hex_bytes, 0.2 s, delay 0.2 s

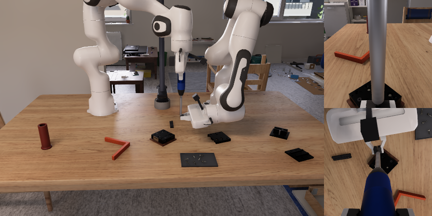R 83 315 1133, 1 100 0, -14 0 -99, 35. L 94 515 1133, -100 8 -3, -3 1 100, 2. Camera 631, 0 38 92, 100 0 0

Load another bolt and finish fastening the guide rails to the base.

800800800800800800FFF7F57FF802800800800D9E
